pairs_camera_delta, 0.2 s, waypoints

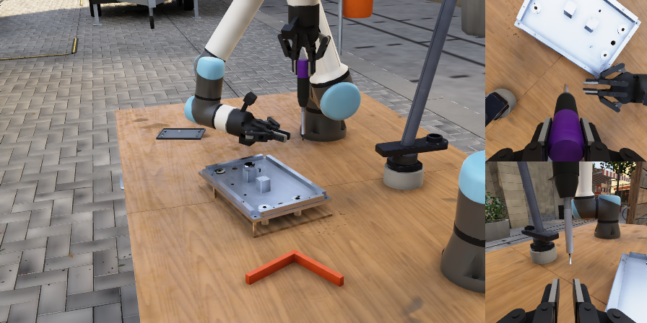R 100 -71 1541, 85 29 -44, -52 39 -76, 15. L 152 -239 1427, 4 92 40, -86 -17 49, 31. Camera 1393, -4 -93 -38

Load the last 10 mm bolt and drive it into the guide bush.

R: position x=-31 y=-7 z=+36 rotation rx=+8.7 ry=-0.8 rz=+3.8 grip=-4 | L: position x=-20 y=+6 z=+1 grip=-31
